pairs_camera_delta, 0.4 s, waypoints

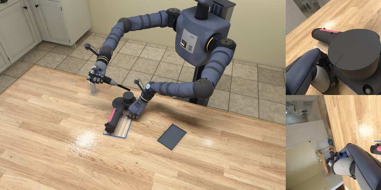R -229 -76 1039, 20 40 -89, -55 80 24, 0, tips 36 65 102, 20 37 70, 6 36 70, -9 30 65, -21 29 65. L -63 123 1324, -16 62 76, 69 -48 54, 0, tips 18 -38 104, 19 -51 105, 7 -43 72, -10 -41 63, -21 -39 57. Base. Camera 1016, 0 -71 -70

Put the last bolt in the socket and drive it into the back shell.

R: position x=-1 y=+0 z=-1 rotation rx=+0.4 ry=+0.2 rz=-0.2 thumb thumb_x=-2 thumb_y=+6 thumb_z=-4 index index_x=+1 index_y=+5 index_z=-16 middle middle_x=+0 middle_y=+7 middle_z=-18 ring ring_x=-2 ring_y=+15 ring_z=-8 little little_x=+0 little_y=+10 little_z=-17 | L: position x=-1 y=-11 z=-12 rotation rx=+0.0 ry=+0.0 rz=-0.1 grip=+1 thumb thumb_x=+1 thumb_y=-12 thumb_z=-5 index index_x=+2 index_y=+10 index_z=-5 middle middle_x=+0 middle_y=+0 middle_z=-4 ring ring_x=+0 ring_y=+0 ring_z=-4 little little_x=+1 little_y=-1 little_z=-3 | base forward=+0 left=+0 turn_left=+0.0
